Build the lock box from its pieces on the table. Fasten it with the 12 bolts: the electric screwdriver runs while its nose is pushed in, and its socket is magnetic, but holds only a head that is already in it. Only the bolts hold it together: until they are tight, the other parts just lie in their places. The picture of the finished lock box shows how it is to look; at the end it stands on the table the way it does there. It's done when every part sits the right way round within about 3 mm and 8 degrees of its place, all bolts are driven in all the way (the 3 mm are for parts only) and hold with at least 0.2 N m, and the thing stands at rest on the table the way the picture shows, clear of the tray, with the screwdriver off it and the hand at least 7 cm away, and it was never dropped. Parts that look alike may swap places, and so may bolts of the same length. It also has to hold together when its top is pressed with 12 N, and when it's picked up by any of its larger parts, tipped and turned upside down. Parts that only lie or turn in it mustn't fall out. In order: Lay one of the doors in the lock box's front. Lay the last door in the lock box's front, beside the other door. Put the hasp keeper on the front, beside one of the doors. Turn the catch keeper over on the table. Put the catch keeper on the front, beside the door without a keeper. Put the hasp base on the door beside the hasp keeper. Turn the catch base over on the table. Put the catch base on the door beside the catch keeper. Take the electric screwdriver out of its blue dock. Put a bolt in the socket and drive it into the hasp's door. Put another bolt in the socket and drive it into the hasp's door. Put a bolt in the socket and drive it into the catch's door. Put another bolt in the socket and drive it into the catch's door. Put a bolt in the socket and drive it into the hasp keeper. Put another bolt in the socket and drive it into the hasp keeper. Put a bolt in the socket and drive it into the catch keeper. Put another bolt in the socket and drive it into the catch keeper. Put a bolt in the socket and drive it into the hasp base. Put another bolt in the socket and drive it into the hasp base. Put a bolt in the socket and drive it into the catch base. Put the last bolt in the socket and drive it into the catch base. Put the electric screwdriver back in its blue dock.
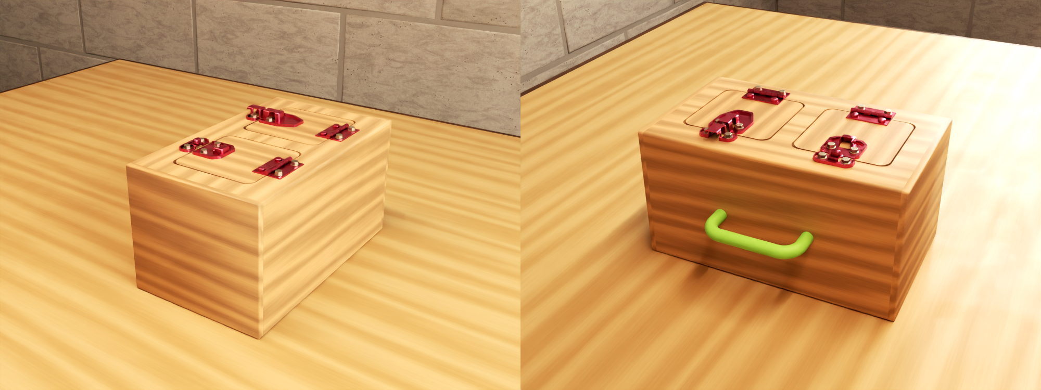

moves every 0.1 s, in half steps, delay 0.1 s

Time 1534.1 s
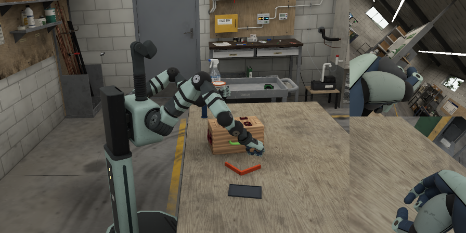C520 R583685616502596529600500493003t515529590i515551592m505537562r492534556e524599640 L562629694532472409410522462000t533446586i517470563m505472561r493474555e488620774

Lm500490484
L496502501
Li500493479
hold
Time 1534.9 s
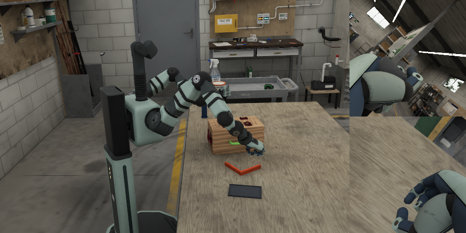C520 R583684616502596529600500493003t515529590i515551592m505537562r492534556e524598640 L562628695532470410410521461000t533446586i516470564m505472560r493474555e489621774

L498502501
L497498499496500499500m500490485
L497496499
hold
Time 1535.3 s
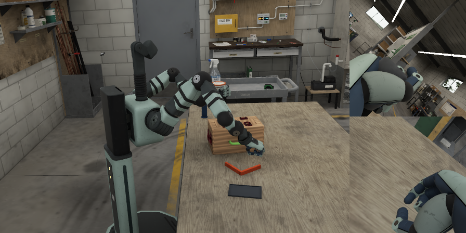C520 R583685616502596529600500493003t515529590i515551592m505537562r492534556e524598640 L562628695531469410410521461000t533446586i516470564m504472560r492474555e488621774

L496498499
hold
hold
hold
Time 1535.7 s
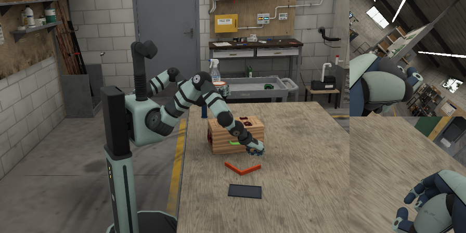C520 R583685616502596529600500493003t515529590i515551592m505537562r492534556e524598640 L562628695531469410410521462000t533446586i516470564m504472560r492474555e488621774

hold
Lm501490485
hold
hold
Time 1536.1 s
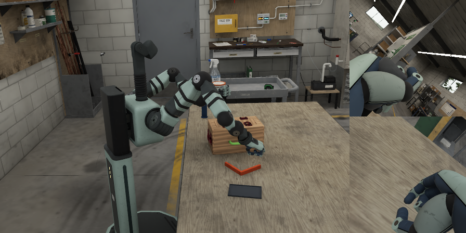C520 R583685616502596529600500493003t515529590i515551592m505537562r492534556e524598640 L562628695531469410410521462000t533446586i516470564m504472560r492474555e488621774

hold
hold
hold
Li501494479
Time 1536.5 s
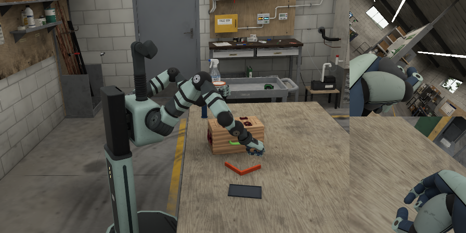C520 R583685616502596529600500493003t515529590i515551592m505537562r492534556e524598640 L562628695531469410410521462000t533446586i516470564m505472560r492474555e488621774

hold
hold
hold
hold
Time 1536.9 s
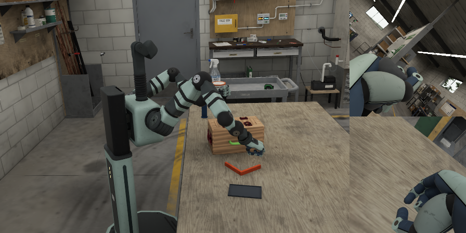C520 R583685616502596529600500493003t515529590i515551592m505537562r492534556e524598640 L562628695531469410410521462000t533446586i517470564m505472560r492474554e488621774

hold
hold
hold
hold
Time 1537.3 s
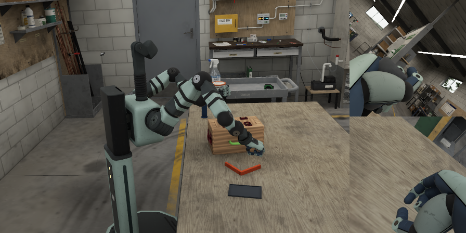C520 R583685616502596529600500493003t515529590i515551592m505537562r492534556e524598640 L562628695531469410410521462000t533446586i517470564m505472560r492474554e488621774

hold
hold
hold
hold
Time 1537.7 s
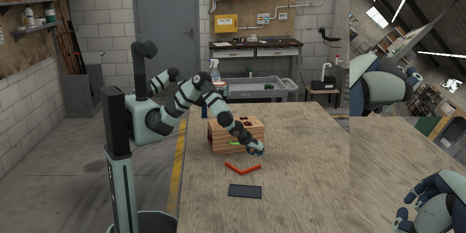C520 R583685616502596529600500493003t515529590i515551592m505537562r492534556e524598640 L562628695531469410410521462000t533446586i517470564m505472560r492474555e488621774

hold
hold
L497500499
L499502498
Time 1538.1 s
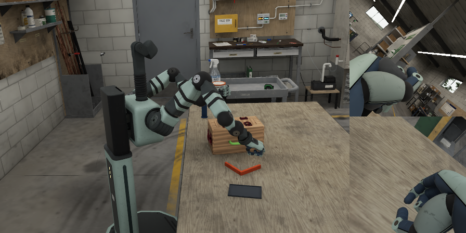C520 R583685616502596529600500493003t515529590i515551592m505537562r492534556e524598640 L562628695531469410410521462000t533446586i517470564m505472560r492474554e488621774

L499504498496500499500
L499508498
L499510496
L501510496r501489488
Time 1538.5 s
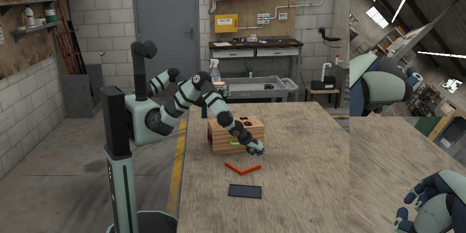C520 R583684616502596529600500493003t515529590i515551592m505537562r492534556e524598640 L562628695531469410410521462000t533446586i517470564m505472560r492474554e489622774

L501510496
L501512496
hold
L499512498t495490494
